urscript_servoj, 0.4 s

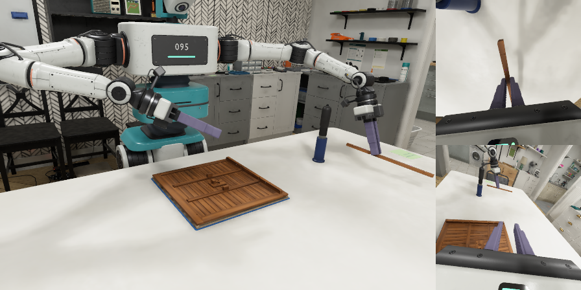R joints 81 64 -97 126 -100 15 -17, 452 -42 209, 39 82 -42, 92 -32 22, 32. L joints 91 73 -107 70 -81 50 6, 554 569 84, 42 -1 -91, -17 98 -9, 11. Torso joints 333. Base. Camera 1107 -431 457, -80 49 -35, 51 86 3
servoj([1.4155, 1.1125, -1.6881, 2.2041, -1.7409, 0.2670, -0.2933]) # right
rq_move(192) # right
servoj([1.5935, 1.2827, -1.8709, 1.2295, -1.4174, 0.8794, 0.0975]) # left
rq_move(232) # left
set_torso([0.333])
set_base([0.000, 0.000, 0.0000])

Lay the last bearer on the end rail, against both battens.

servoj([1.4729, 0.9639, -1.5815, 2.2810, -2.1014, 0.7056, -0.1688]) # right
rq_move(188) # right
servoj([1.6005, 1.2247, -1.8371, 1.3151, -1.3663, 0.9381, 0.1365]) # left
rq_move(255) # left
set_torso([0.336])
